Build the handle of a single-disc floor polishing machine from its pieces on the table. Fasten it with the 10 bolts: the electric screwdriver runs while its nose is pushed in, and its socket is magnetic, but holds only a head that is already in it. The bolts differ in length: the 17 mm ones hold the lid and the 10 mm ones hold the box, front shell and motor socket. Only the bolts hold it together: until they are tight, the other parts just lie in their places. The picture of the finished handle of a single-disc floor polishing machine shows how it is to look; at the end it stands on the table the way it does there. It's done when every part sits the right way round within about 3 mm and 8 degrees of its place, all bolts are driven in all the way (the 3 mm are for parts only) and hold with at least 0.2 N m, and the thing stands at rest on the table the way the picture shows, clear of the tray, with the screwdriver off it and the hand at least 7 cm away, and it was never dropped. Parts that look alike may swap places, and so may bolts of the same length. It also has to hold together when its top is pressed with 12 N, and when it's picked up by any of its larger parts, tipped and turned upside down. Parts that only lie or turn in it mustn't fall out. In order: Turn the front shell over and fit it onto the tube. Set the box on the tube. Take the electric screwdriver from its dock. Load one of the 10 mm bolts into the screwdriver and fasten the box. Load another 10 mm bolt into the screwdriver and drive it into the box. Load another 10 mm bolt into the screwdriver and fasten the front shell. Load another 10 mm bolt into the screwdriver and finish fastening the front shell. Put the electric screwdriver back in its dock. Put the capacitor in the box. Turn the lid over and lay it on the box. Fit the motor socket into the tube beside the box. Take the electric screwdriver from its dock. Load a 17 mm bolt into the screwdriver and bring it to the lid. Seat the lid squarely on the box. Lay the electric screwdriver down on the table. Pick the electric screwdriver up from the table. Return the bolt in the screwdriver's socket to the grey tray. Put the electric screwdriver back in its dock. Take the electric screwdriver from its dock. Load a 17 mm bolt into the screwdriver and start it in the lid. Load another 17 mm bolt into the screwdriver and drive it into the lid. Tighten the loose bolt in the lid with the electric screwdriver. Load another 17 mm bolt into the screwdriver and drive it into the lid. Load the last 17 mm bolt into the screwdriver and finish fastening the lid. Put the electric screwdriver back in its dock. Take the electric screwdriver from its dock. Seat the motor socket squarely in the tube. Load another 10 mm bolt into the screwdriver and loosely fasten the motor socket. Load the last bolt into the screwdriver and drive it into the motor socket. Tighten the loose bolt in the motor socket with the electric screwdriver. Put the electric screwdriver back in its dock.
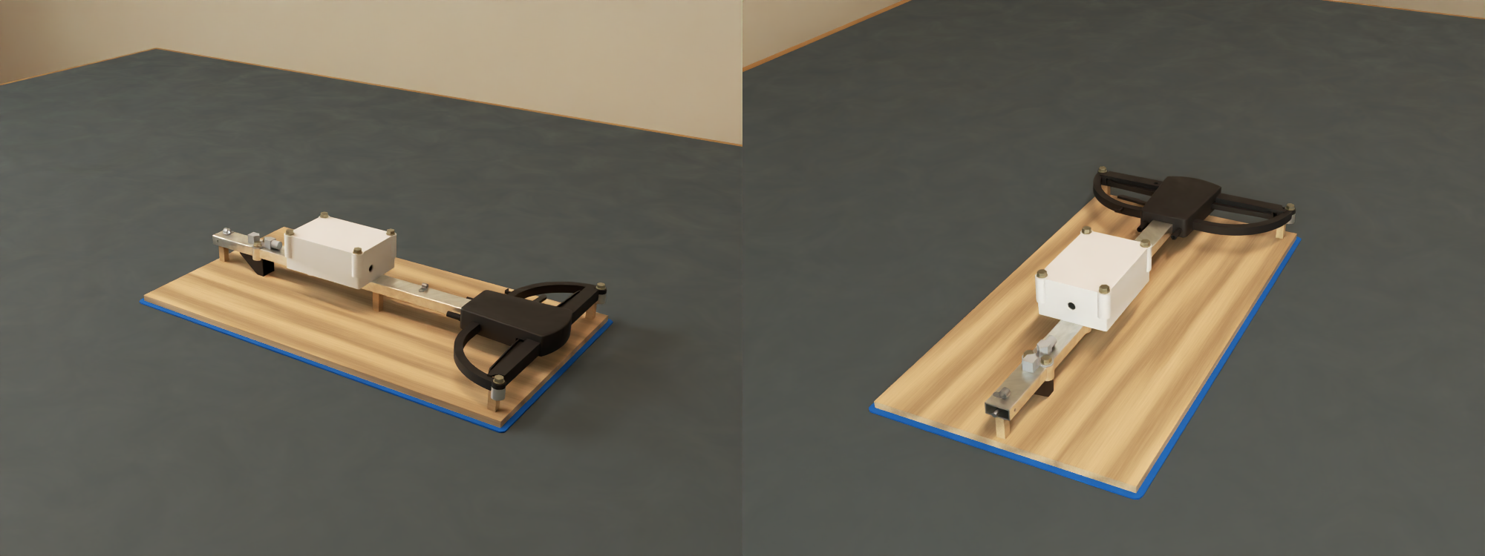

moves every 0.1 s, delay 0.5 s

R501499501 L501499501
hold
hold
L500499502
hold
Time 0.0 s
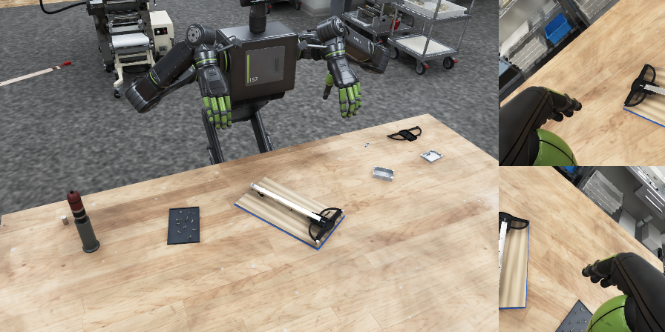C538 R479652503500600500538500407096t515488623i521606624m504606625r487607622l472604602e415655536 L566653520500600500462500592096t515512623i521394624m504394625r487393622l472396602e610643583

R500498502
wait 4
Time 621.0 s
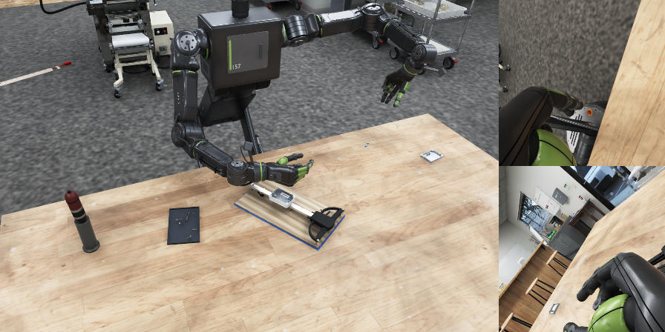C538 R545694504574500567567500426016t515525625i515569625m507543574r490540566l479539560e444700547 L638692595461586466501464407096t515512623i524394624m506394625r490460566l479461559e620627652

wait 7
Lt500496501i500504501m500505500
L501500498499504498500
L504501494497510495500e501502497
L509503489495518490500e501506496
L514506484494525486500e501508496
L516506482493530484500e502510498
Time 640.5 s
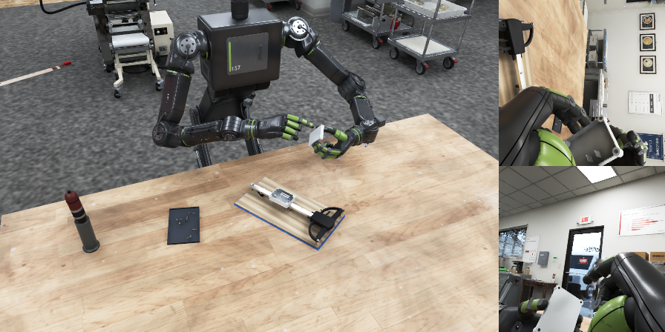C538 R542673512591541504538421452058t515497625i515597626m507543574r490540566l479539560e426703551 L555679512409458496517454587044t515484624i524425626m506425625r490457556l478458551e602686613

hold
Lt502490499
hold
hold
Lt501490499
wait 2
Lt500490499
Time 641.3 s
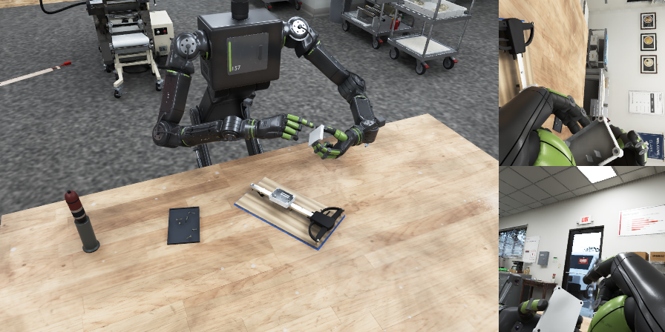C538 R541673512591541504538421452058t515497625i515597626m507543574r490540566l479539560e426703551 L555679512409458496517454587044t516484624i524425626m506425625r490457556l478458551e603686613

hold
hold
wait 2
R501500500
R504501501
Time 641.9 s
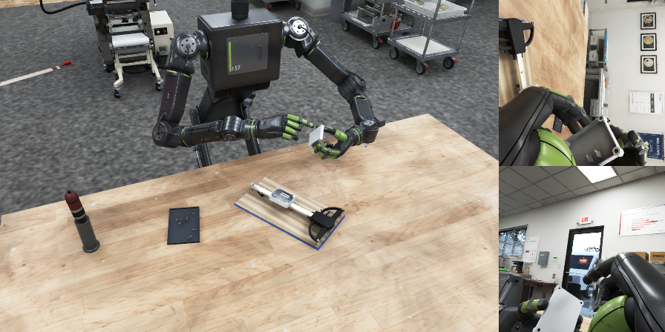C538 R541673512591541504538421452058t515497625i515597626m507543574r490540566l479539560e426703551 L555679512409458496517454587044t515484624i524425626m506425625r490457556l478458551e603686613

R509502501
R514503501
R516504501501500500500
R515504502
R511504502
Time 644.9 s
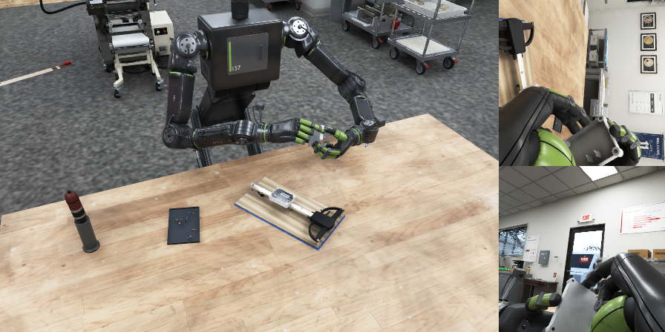C538 R551677513591541504538421451043t515507625i515585626m507544569r491540561l480539555e435704551 L555679512409458496517454587044t515484624i524425626m506425625r490457556l478458551e603686613

Rm500501498r500501499l500501499 Lt500496500i500502500m500501500
Lt500501500i500499500m500499500
Rr500502499l500501499 Lt500503500i500497500m500497500
Lt500504500i500496500m500495500
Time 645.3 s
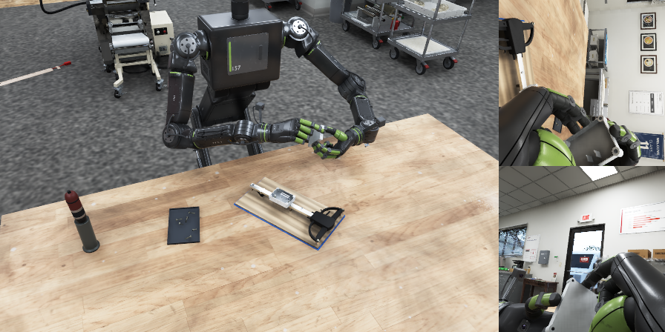C538 R551677513591541504538421451042t515507625i515586626m507544565r490540558l479540552e435704551 L555679512409458496517454587044t515484624i524425626m506425625r490457556l478458551e603686613

Lt500510500i500488500m500490500r500501502l500501501
Lt500507500i500490500r500502506l500502505
Lt500504500r500501504l500501504
Li500499500r500503504l501502504
Lt500499500r500502504l501501504
Ll501501504
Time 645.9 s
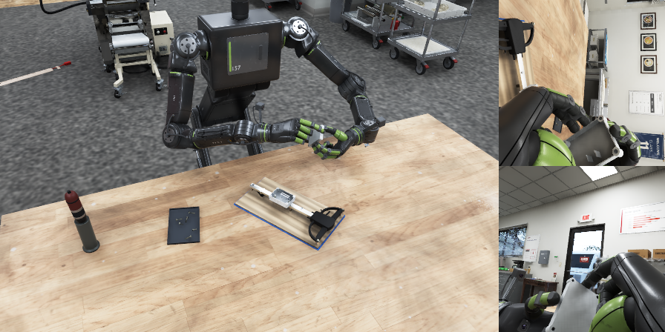C538 R551677513591541504538421451043t515507625i515586626m507545563r490543556l478542551e435704551 L555679512409458496517454587052t515488625i524421626m506420625r490457556l478458551e603686613

L503501501
L508503501m501500500r500500502e496504499
L515506502r500499501e492508499
L521510502r500499501e491510498
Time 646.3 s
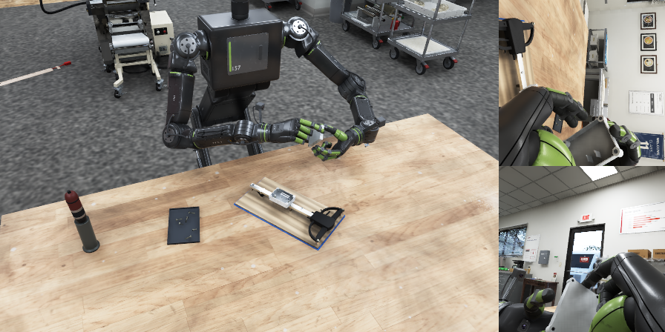C538 R551677513591541504538421451043t515507625i515586626m507545563r490543556l478542551e435704551 L555679512409458496517454587066t515494625i524413626m506413625r490460562l478461556e603686613

L521510502
L516507501
L509502501
Rt501510500
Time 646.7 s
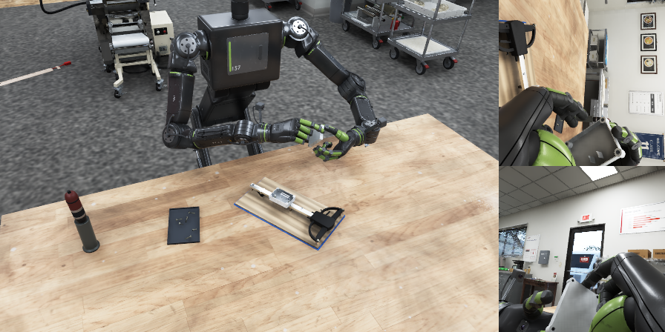C538 R551677513591541504538421451043t515507625i515586626m507545563r490543556l478542551e435704551 L558680513409458496517454587065t515493625i524413626m506413625r490461565l479461559e601687613

L499499501
hold
hold
hold
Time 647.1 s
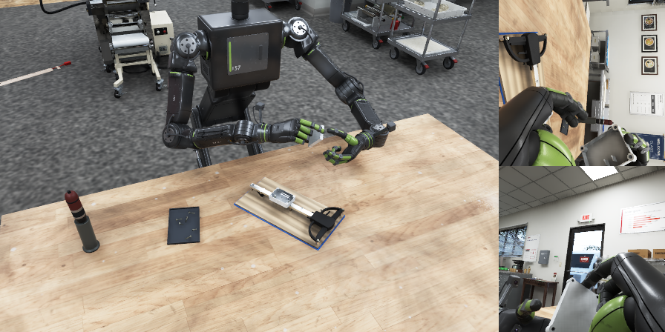C538 R551677513591541504538421451043t515507625i515586626m507545563r490543556l478542551e435704551 L566684513409458496517454587065t515493625i524413626m507413625r490460566l479461559e600688612

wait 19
R497501499500500503500
R494504495500501508500
R489510488501501516500
R483517481502502525500
R478521475501504532500
R476524472501505535500
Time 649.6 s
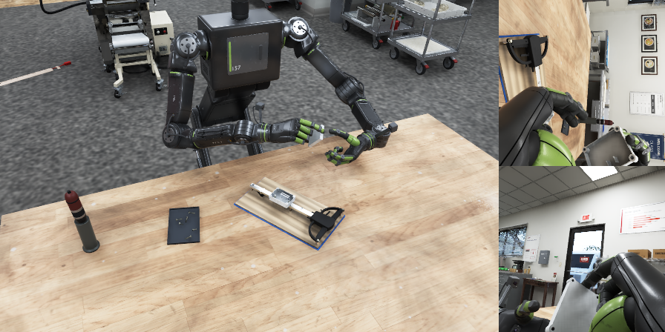C538 R551677513591542504538421451043t515507625i515586626m507545563r490543556l478542551e435704551 L566684513409458496517454587065t515493625i524413626m507413625r490460566l479461559e600688612

R475525472501505536500
R475526472500505536500
R477526473500505534500
R480526475500505531500
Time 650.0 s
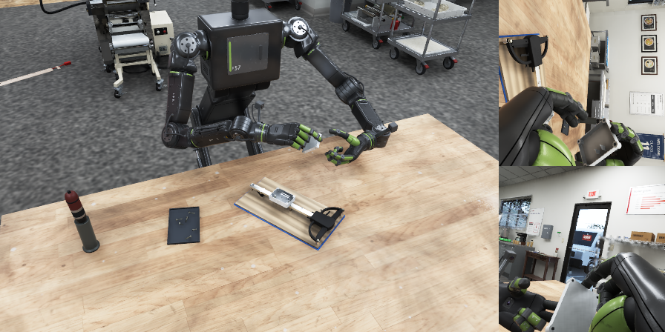C538 R544686505571570502561440449043t515507625i515586626m507545563r490543556l478542551e434700546 L566684513409458496517454587065t515493625i524413626m507413625r490460566l479461559e600688612

R484525482499504524500
R489524490499502516500
R494520496499501509500
R498513499
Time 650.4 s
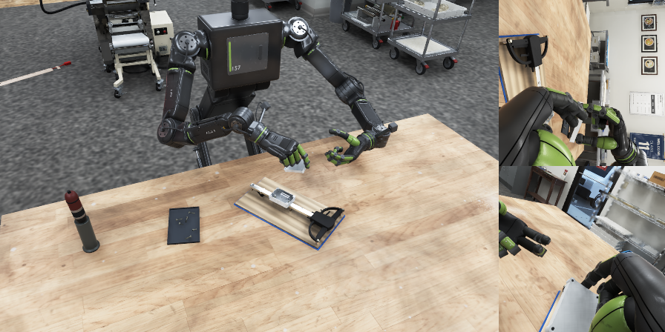C538 R534697493533595499578473444043t515507625i515586626m507545563r490543556l478542551e436688534 L566684513409458496517454587065t515493625i524413626m507413625r490460566l479461559e600688612

R500506501
hold
hold
R499499501
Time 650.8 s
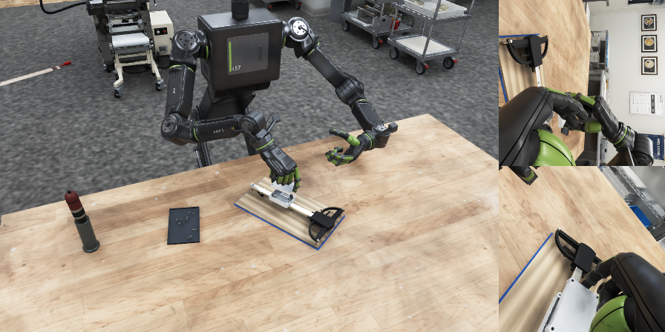C538 R527708486502600498580497440043t515507625i515586626m507545563r490543556l478542551e440684531 L566684513409458496517454587065t515493625i524413626m507413625r490460566l479461559e600688612

hold
hold
hold
hold
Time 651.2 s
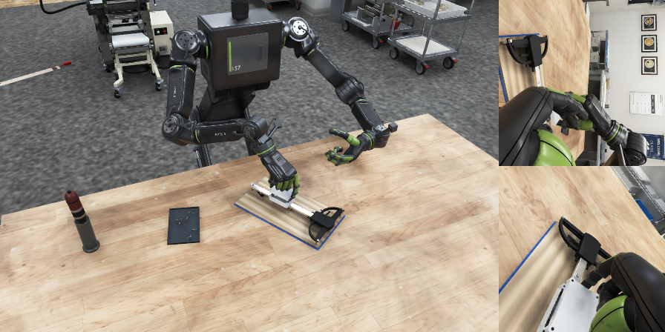C538 R527711486500600497580498440043t515507625i515586626m507545563r490543556l478542551e440684531 L566684513409458496517454587065t515493625i524413626m507413625r490460566l479461559e600688612

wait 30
R499500501
R498503501
R498505500
R498505500500501499500
R498504500
R498503501
R499503501
R499503501
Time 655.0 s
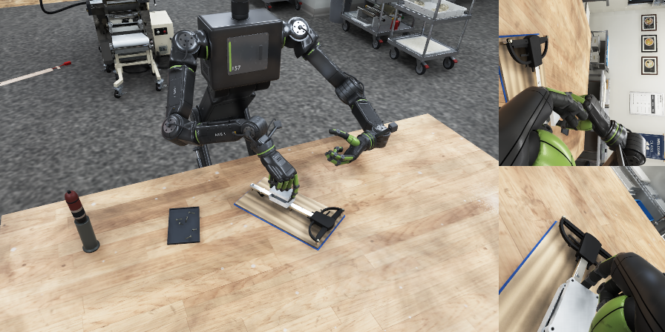C538 R527712486500600497580498440043t515507625i515586626m507545563r490543556l478542551e440685532 L566684513409458496517454587065t515493625i524413626m507413625r490460566l479461559e600688612

hold
R499501501
hold
hold
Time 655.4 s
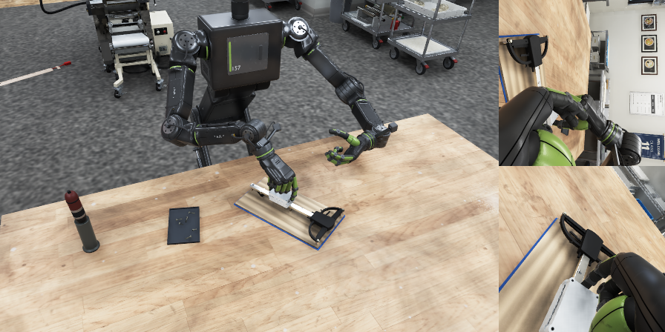C538 R526714486501600497579497439043t515507625i515586626m507545563r490543556l478542551e439686532 L566684513409458496517454587065t515493625i524413626m507413625r490460566l479461559e600688612

hold
Rt500509500i500491500
Rt500504500i500496500
Rt500499500i500501500
Rt500497500i500503500
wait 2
Rt500497500i500503500m500499504r500499504l500499503
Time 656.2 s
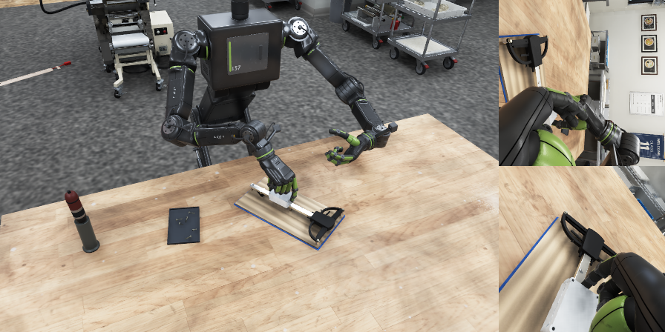C538 R526715486501600497579497439043t515507625i515586626m507545563r490543556l478542551e439686532 L566684513409458496517454587065t515493625i524413626m507413625r490460566l479461559e600688612

Rt500493500i500507500m500498507r500498506l500498505
Ri500507500m500498507r500498507l500498506
Rm500500506r500499505l500499505
Rm500501504r500500504
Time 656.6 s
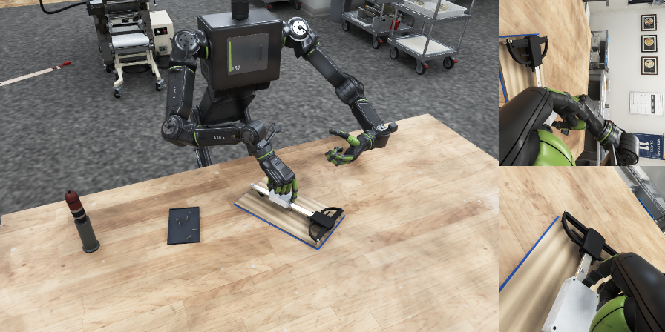C538 R526715486501600498579498439047t515504625i515589626m507545563r490543556l478542551e439686533 L566684513409458496517454587065t515493625i524413626m507413625r490460566l479461559e600688612

R499496500m499501503r500500502l500500502
R499493500
R499485501m500500501r500500501
R500477502
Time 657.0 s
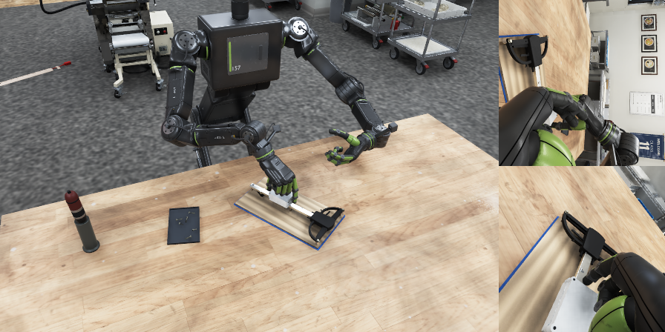C538 R526715486501600498579498439057t515498625i515596626m507543572r490540564l478539558e439686533 L566684513409458496517454587065t515493625i524413626m507413625r490460566l479461559e600688612

R500475501
R499480500
R499488500
R500494500
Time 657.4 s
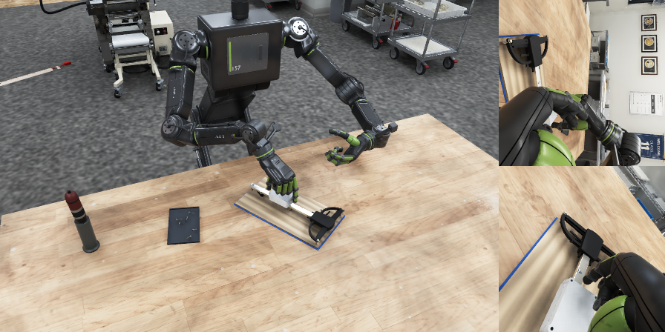C538 R526712486501600498579498439057t515498625i515596626m506543574r490540566l478539559e439685532 L566684513409458496517454587065t515493625i524413626m507413625r490460566l479461559e600688612

hold
R499499501
hold
hold
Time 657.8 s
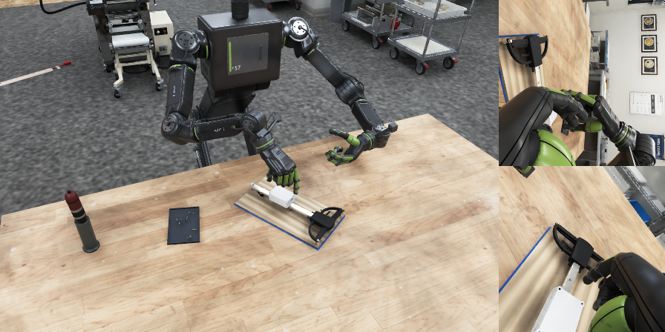C538 R526704486501600497579497439057t515498625i515596626m506543574r490541566l478539559e440682530 L566684513409458496517454587065t515493625i524413626m507413625r490460566l479461559e600688612

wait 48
B499497505
B498489518
B497478536
B496468551
B495461561
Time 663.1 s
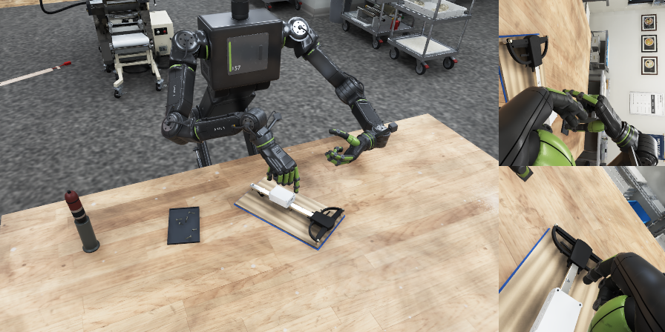C538 R526704486501600497579498439057t515498625i515596626m506543574r490541566l478539559e440682530 L566684513409458496517454587065t515493625i524413626m507413625r490460566l479461559e600688612

B494459566
B494460565
B495464559
B496471547
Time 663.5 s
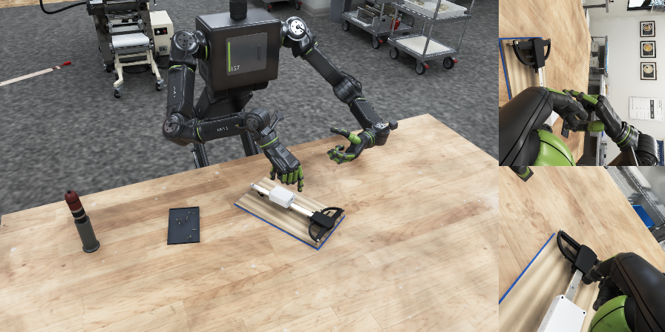C538 R531704488501600497583498445057t515498625i515596626m506543574r490541566l478539559e441682523 L569684518410458489511454588065t515493625i524413626m507413625r490460566l479461559e593688621

B498481531
B499492513
hold
hold
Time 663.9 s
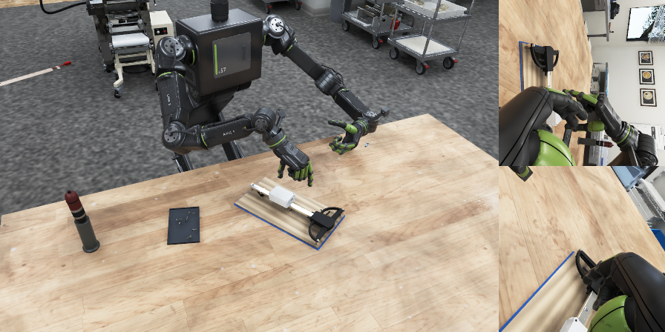C538 R539704493502600498592497462057t515498625i515596626m506543574r490541566l478539559e446682512 L570684530413459472493454589065t515493625i524413626m507413625r490460566l479461559e575688635

hold
hold
hold
hold
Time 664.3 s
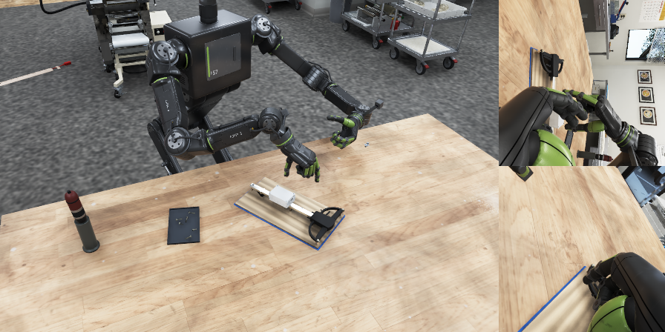C538 R543704495502600498595498469057t515498625i515596626m506543574r490541566l478539559e447682508 L571684534416459466487454588065t515493625i524413626m507413625r490460566l479461559e570688639

hold
hold
hold
hold
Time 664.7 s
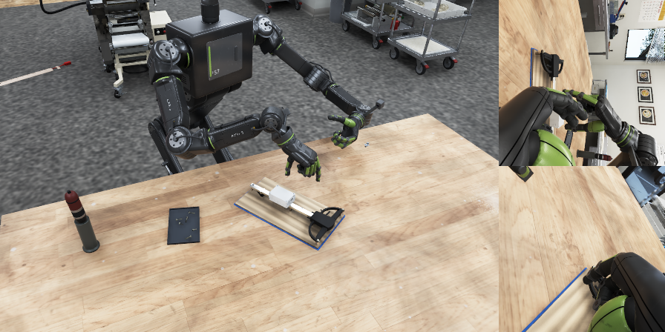C538 R543704496502600498595498469057t515498625i515596626m506543574r490541566l478539559e447682508 L571684535416458466487454588065t515493625i524413626m507413625r490460566l479461559e570688639

Li499500500
Lt500504500i498496500m499509497
Lt500510500i495489500m498527485
Lt500515499i494484499m499536467
Lt500515498i493487498m501530458
Li496493498
Lm501505487
Lm500502493
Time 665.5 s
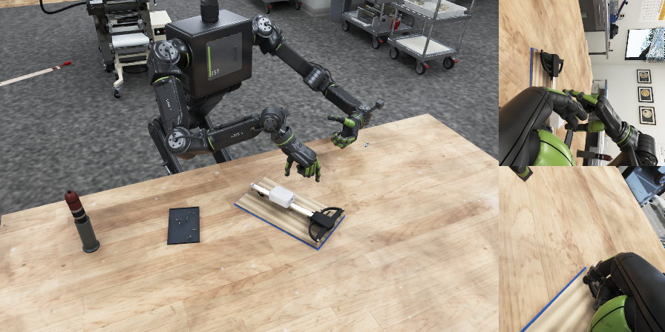C538 R543704496502600498595498469057t515498625i515596626m506543574r490541566l478539559e447682508 L571684535416458466487454588065t515495625i523410626m506420623r490460566l479461559e570688639

Lm500500495
hold
Lm500500499
hold
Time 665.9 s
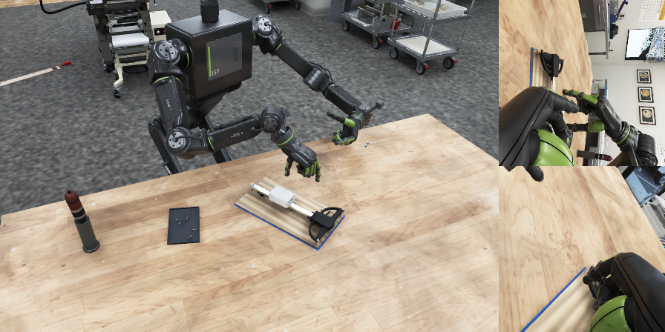C538 R543704496502600498595498469057t515498625i515596626m506543574r490541566l478539559e447682508 L571684535416458466487454588071t515512623i515395624m506456580r490460566l479461559e570688639

hold
hold
hold
hold
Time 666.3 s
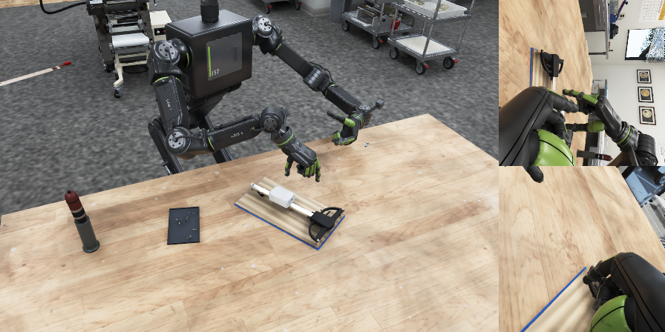C538 R543704496502600498595498469057t515498625i515596626m506543574r490541566l478539559e447682508 L571684535416458466487454588072t515512623i515394624m506457574r490460566l479461559e570688639

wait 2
Lt500497501i499503501
L502500504502500496500
L508502508504500491500i500502501
L517505516507500483500
L524509523511500475500t500497501i500502501
L530510528514500468500t500487500i500512500
L531512530516500465500
L531512531516500464500t500491498i500510495
L530512531516500464500t500493493i500512484
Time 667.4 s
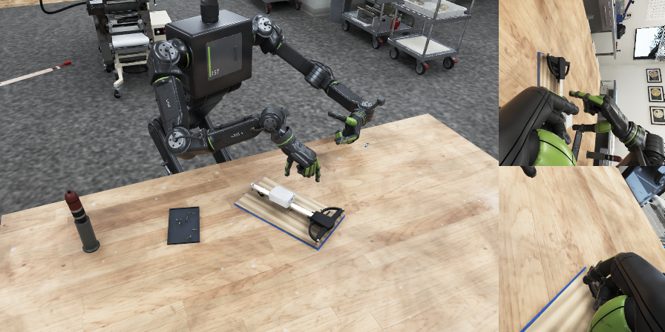C538 R543704496502600498595498469057t515498625i515596626m506543574r490541566l478539559e447682508 L575686538411472464481451585067t515509624i515398625m506457574r490460566l479461559e573685642

L530511530516500464500t501489486i501511484e509469520
L530511529516500463500t501490484i501509488
L529512530516499463500t501490489i501510496
L527515531516499464500t501489495i501510499
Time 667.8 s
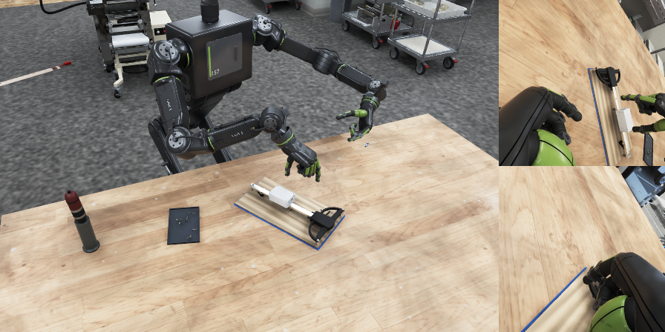C538 R543704496502600498595498469057t515498625i515596626m506543574r490541566l478539559e447682508 L589694551411525463455449573048t515496624i515411624m506457574r490460566l479461559e580671652

L527516530516499464500t501489499i501512500
L527517528515498464500t501490499i501505500
L524516523513499468500i501505500
L518516518510499474500t500496500i500503500
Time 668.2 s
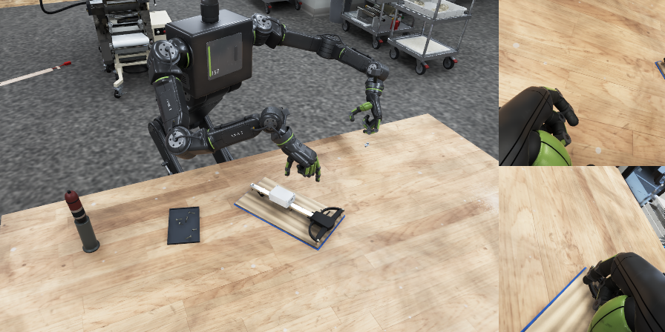C538 R543704496502600498595498469057t515498625i515596626m506543574r490541566l478539559e447682508 L603702564439575475431464562027t516484608i516426608m506457574r490460566l479461559e583660661

L511514512507499483500t499503500i500504499
L504510506504500491500t500496498i501510496m500500497r500500498l500499498
L501504502t501489494i503515492r500500497l500500497
L499501500t502487494m500500497r500500497l501500497
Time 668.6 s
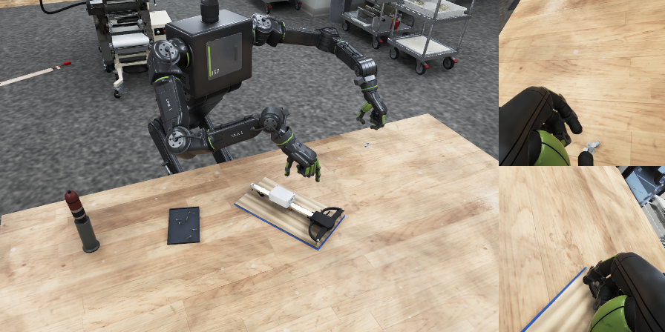C538 R543704496502600498595498469057t515498625i515596626m506543574r490541566l478539559e447682508 L616710577484598494417490556010t517471606i518436608m506457574r490460566l479461559e582656667

Lt500504502i498492504m500500499r500500499l501500500
Lt500505504i498489506m500500502r500500502l500500503
hold
Lm500500502r500500502
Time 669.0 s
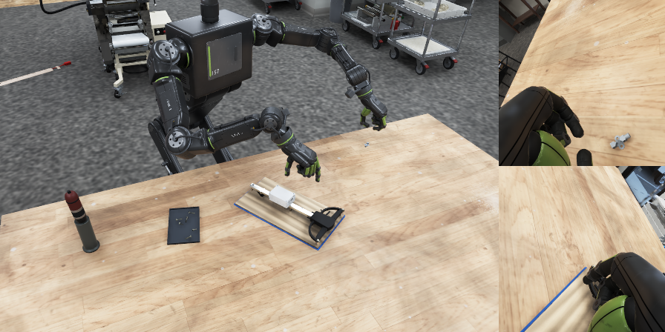C538 R543704496502600498595498469057t515498625i515596626m506543574r490541566l478539559e447682508 L620715580500600500416500555000t518463603i520449602m506457571r490460563l479461557e581658668

Lm500500502r500500502
Lr500500501
hold
hold
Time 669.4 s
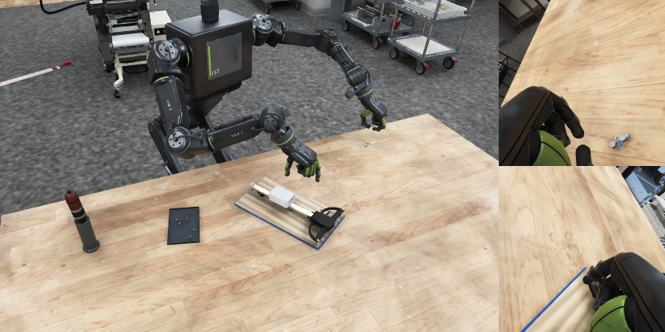C538 R543704496502600498595498469057t515498625i515596626m506543574r490541566l478539559e447682508 L620715580500600500416500555004t518467606i518440608m506457572r490460565l479461559e581658668

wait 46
L499500500
L498504498500499500500
L497511496
L495518495500498500500
L495522494500498499500
L496522495500498499500
L497519497
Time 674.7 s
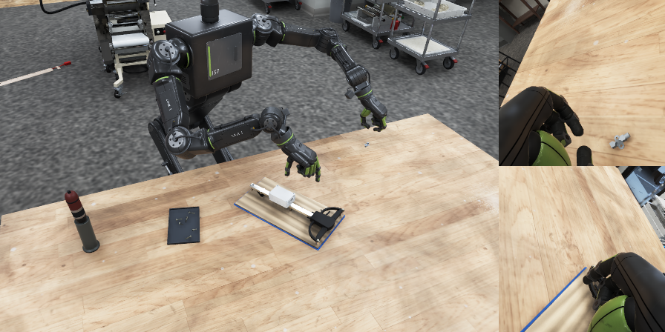C538 R543704496502600498595498469057t515498625i515596626m506543574r490541566l478539559e447682508 L620716580500600500416500554004t518467606i518439608m506457574r490460566l479461559e581658668

L497515499
L498510500
L499505500
L499501500
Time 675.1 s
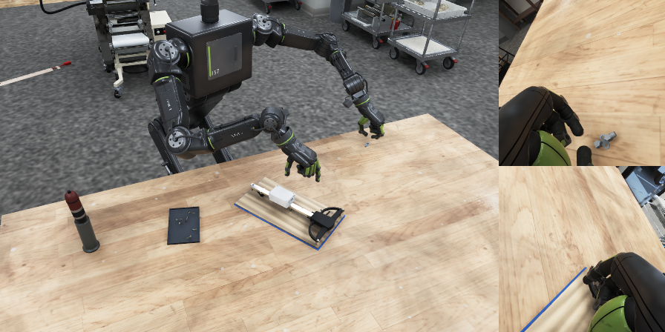C538 R543704496502600498595498469057t515498625i515596626m506543574r490541566l478539559e447682508 L619725578500600500415500552004t518467606i518439608m506457574r490460566l479461559e581663665

hold
hold
hold
hold
